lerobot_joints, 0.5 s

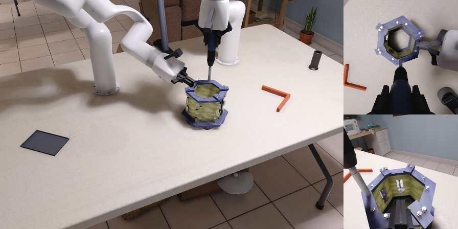R joints 92 -33 -63 166 -171 40 151, 378 -68 916, 73 58 -36, 58 -80 -11, 0. L joints 24 -6 19 108 2 78 -1, 387 19 1079, 0 1 -100, -68 -73 0, 34. Camera 1307 -566 1572, -72 33 -62, 42 91 0
{"right_j1.pos": 92.2, "right_j2.pos": -33.3, "right_j3.pos": -63.3, "right_j4.pos": 166.4, "right_j5.pos": -171.1, "right_j6.pos": 39.6, "right_j7.pos": 150.5, "right_grip.pos": 0, "left_j1.pos": 23.6, "left_j2.pos": -5.7, "left_j3.pos": 18.9, "left_j4.pos": 108.0, "left_j5.pos": 1.9, "left_j6.pos": 77.5, "left_j7.pos": -0.9, "left_grip.pos": 38}

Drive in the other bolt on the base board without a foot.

{"right_j1.pos": 93.1, "right_j2.pos": -32.4, "right_j3.pos": -64.3, "right_j4.pos": 166.4, "right_j5.pos": -171.2, "right_j6.pos": 39.3, "right_j7.pos": 151.2, "right_grip.pos": 0, "left_j1.pos": 24.8, "left_j2.pos": -3.9, "left_j3.pos": 20.6, "left_j4.pos": 103.0, "left_j5.pos": 1.4, "left_j6.pos": 80.7, "left_j7.pos": 2.1, "left_grip.pos": 0}
